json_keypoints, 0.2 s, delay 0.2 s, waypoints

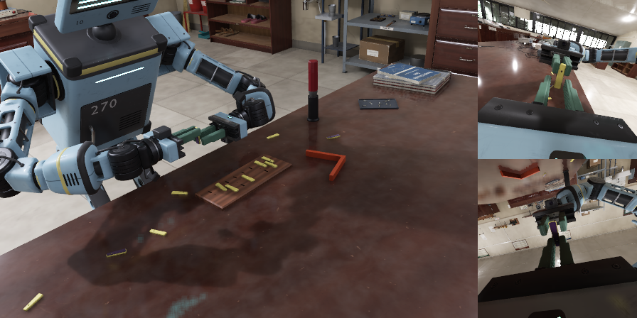R 550 -15 233, 0 100 0, -100 0 0, 10. L 552 5 205, 1 -100 0, -100 -1 0, 26. Base. Camera 1442 -632 731, -67 57 -48, 68 73 -8
{"right": {"points": [549.9, -135.3, 233.1, 564.7, -15.2, 232.7, 534.5, -15.3, 232.7]}, "left": {"points": [550.6, 125.1, 205.1, 528.7, 4.9, 205.4, 574.4, 5.3, 205.3]}, "base": [0.0, 0.0, 0.000]}

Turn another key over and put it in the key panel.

{"right": {"points": [550.3, -135.7, 233.6, 559.8, -15.7, 232.8, 539.6, -15.7, 232.8]}, "left": {"points": [550.3, 125.6, 206.0, 541.3, 5.5, 206.3, 561.3, 5.7, 206.3]}, "base": [0.0, -0.3, 0.000]}
